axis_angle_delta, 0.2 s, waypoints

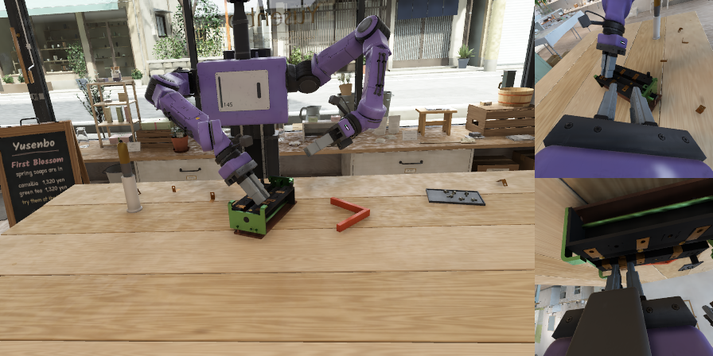R 664 100 91, 26 61 -75, -92 39 0, 14. L 534 236 176, 36 -85 -39, -89 -19 -41, 26. Base. Camera 1550 196 475, -93 -8 -35, -6 100 -6

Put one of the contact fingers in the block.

right position: -0.1 0.1 -0.6; rotation: 0.08 -0.15 0.98 0.5; gripper: 1.1
left position: 0.0 0.0 0.0; rotation: -0.16 -0.13 -0.98 0.1
